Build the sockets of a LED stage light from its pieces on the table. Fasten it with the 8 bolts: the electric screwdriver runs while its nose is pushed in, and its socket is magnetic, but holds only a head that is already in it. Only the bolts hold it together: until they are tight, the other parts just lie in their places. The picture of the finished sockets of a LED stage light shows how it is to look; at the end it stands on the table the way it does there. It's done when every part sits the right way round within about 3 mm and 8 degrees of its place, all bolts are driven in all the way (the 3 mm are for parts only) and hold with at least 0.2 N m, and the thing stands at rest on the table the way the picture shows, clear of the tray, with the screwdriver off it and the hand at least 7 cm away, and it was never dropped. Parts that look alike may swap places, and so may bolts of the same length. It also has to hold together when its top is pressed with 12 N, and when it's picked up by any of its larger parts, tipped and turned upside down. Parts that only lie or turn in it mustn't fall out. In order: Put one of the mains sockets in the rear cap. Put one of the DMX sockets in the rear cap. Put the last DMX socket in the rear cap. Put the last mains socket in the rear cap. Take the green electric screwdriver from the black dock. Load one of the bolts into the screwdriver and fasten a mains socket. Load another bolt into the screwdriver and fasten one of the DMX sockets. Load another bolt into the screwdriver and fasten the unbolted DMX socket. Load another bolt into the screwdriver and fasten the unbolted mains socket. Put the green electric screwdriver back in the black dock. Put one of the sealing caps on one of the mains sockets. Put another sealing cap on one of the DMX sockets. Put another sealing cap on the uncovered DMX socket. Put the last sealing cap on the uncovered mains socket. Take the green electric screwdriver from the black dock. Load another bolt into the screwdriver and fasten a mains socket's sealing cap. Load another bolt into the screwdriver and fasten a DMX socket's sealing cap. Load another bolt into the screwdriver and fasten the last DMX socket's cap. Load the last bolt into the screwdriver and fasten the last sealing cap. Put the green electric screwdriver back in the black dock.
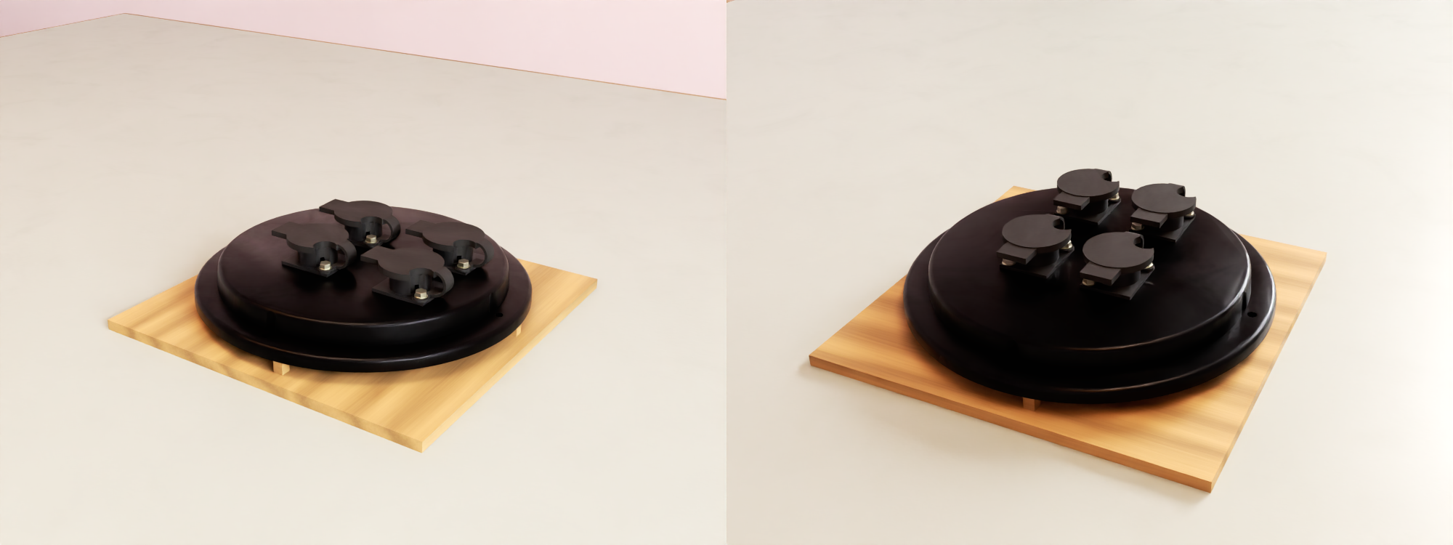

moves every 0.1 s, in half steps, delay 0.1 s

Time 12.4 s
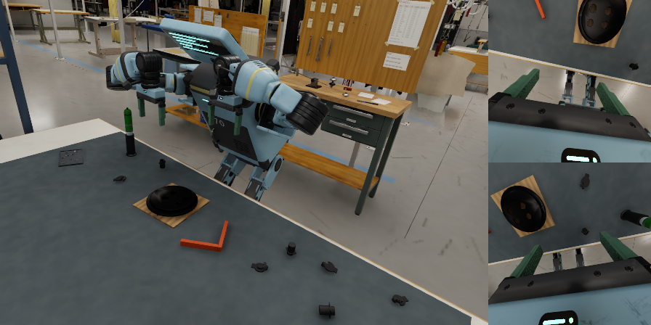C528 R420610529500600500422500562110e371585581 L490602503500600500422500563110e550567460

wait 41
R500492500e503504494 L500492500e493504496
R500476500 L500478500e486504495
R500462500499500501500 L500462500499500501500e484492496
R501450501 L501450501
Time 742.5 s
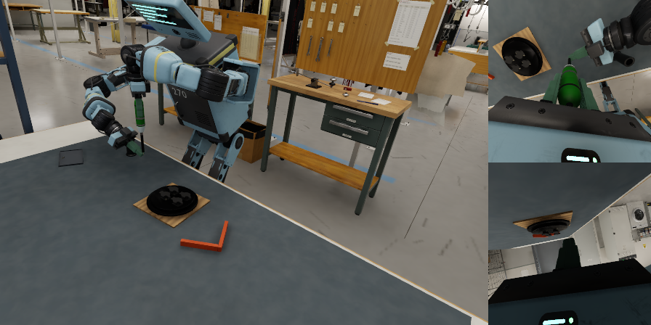C528 R408649531581548466539499592000e331610618 L408605530501600500462500593033e478563502

hold
hold
hold
hold
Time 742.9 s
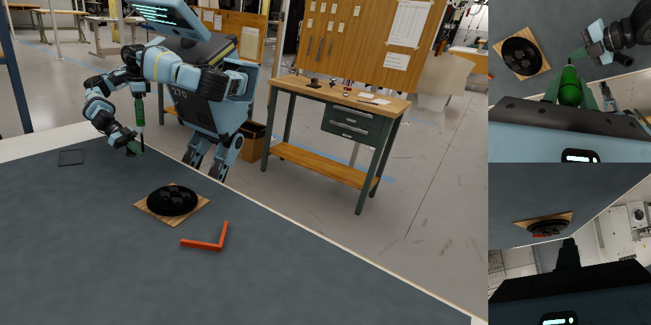C528 R408649531581548466539499592000e331610618 L408605530501600501462500593033e478563502

hold
hold
hold
hold
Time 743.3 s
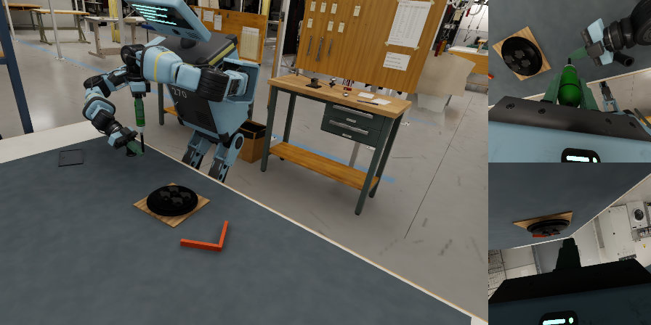C528 R408649531581548466539499592000e331610618 L408605530501600501463500593032e478563502

hold
hold
hold
hold
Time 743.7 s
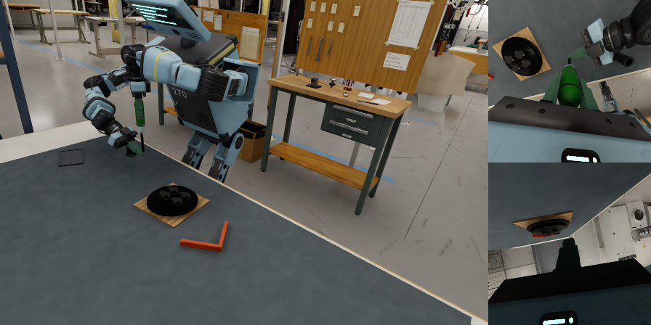C528 R408649531581548466539499592000e331610618 L408605530501600501463500593033e478563502

hold
hold
hold
hold
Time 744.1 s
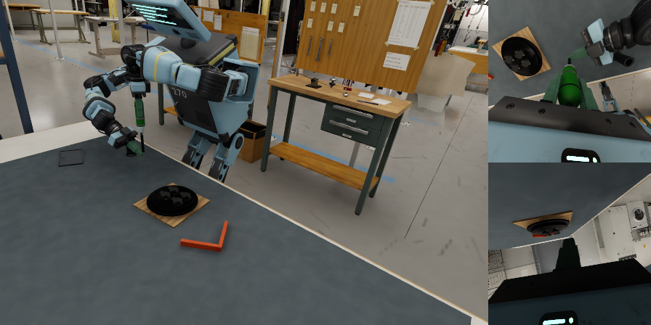C528 R408648531581548466539499592000e331610618 L408605530501600500463500593033e478563502

hold
hold
hold
hold
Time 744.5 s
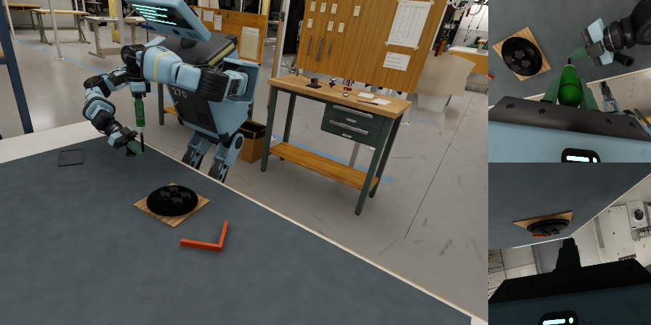C528 R408648531581548466539499592000e331610618 L408605530501600501463500593033e478563502

R500500500500500500516
hold
hold
hold
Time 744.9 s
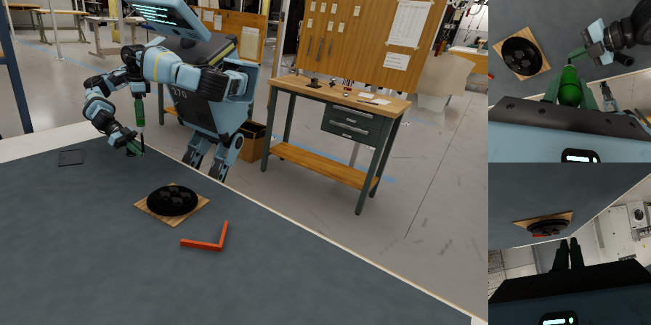C528 R408648531581548466539499592016e331610618 L408605530501600500463500593033e478563502

hold
R494498503
R489494506500500500494
R476488511
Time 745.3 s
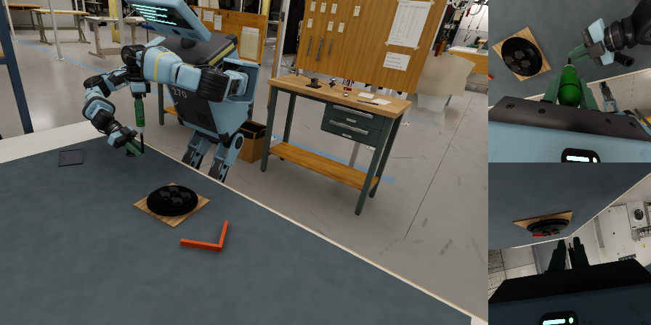C528 R407648531581548466539499592012e330609619 L408605530501600500463500593033e478563502

R464484516497498503500 L501496499
R446486518492496512500e479474529 L507496490
R429492519488492522500 L515496481
R412500520483488533500 L525498466503500500500
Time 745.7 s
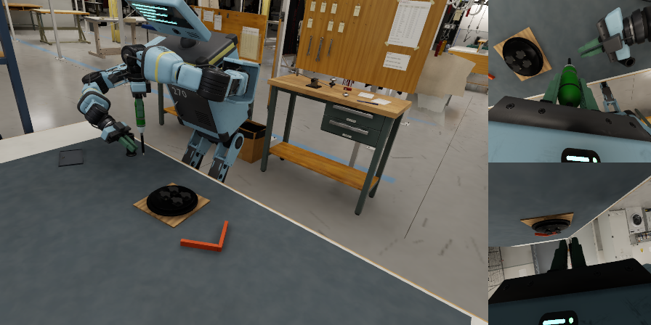C528 R395645535577553466536508593010e326604626 L409605528500600500463500593033e480562501

R402512521478484542500 L535500453
R396516522474478552500 L544498443
R396520524474472558500e480458531 L552502434501500499500
R395520526477468558500 L558506428504500498500
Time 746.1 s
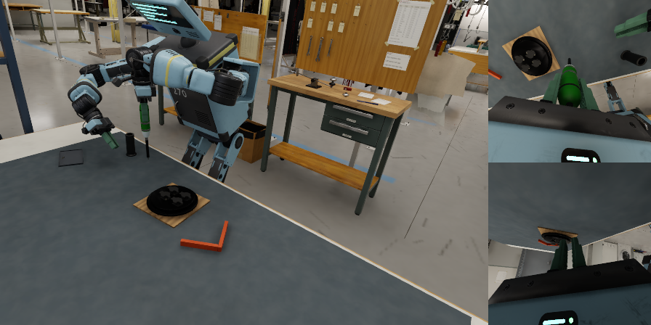C528 R372648540559573465512535593010e321597633 L419605515501600502463498593033e492565499

R394520525480468558500 L560510428
R394522525483466557500 L559512427501500499500
R395518523484464559500e488468522 L555508425503500500500e555506502
R395518520490464558500 L555510428
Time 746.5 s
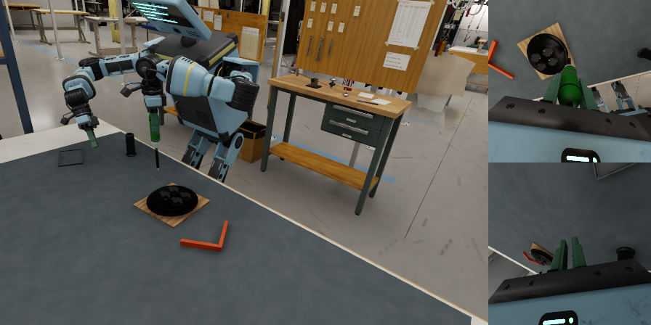C528 R349653545532588465470544584010e318590639 L431608499501600505463496593033e506568499

R393518519493462558500 L556510430501500499500
R392518520496462558500 L555508428503500497500
R395518520500462557500 L552506428504500498500
R403520517504464552500e497484503 L551510430
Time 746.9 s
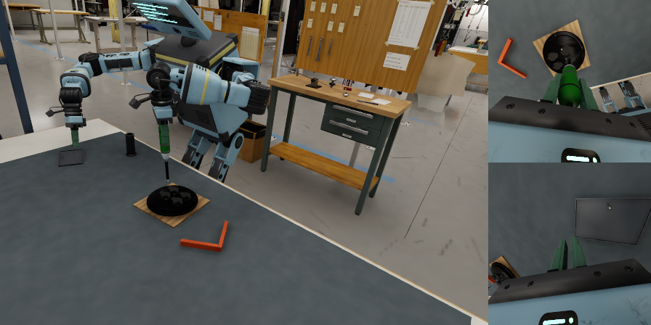C528 R325657550501594467431525568010e316587643 L444610483502600508463494593033e515570500

R416522515505470545500 L549518434
R435522511504478534500 L539522446501500499500
R458526510504484522500 L527522462e509504502
R478524507502492513500 L516522477
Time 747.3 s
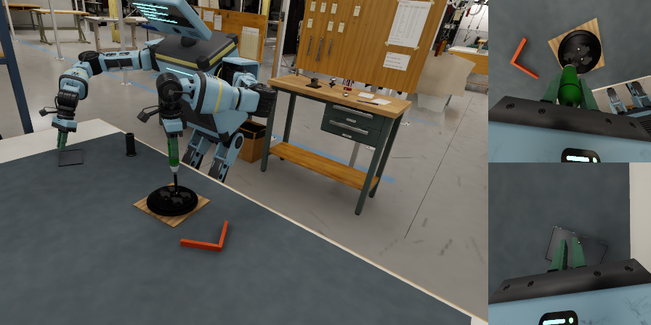C528 R311662552482593469416502553010e316586643 L452615471503600509463493593033e519572501

R493516505500498506500 L511522488500498500500
R499510504 L504520496
L499512499
hold
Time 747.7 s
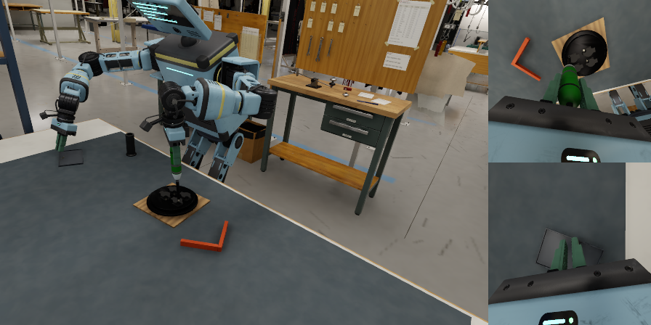C528 R310664553480593469415500553010e317587643 L453620469502600509462493592033e520574501

R500500500 L499500501
hold
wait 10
L500500500
L500502500
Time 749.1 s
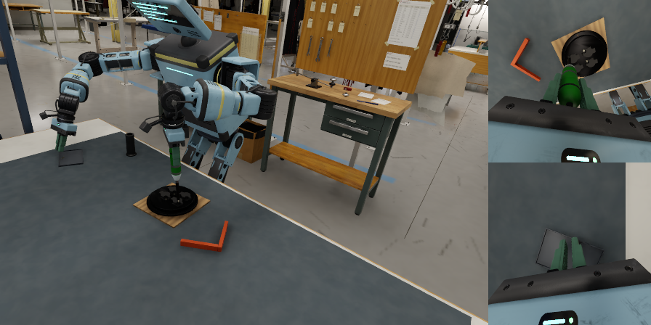C528 R310664553480593469415500553010e317587643 L453620469503600509462493592033e520574501

L500504500
L500504500
L500504500
L500502500
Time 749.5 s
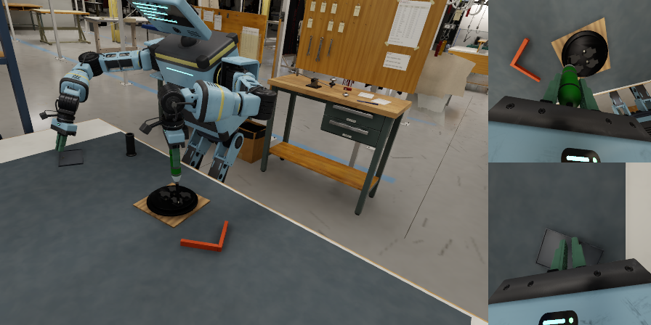C528 R310664553480593469415500553010e317587643 L453621469503600509462493592033e520574501

L500502500
L500504500
L500504500
L500502500
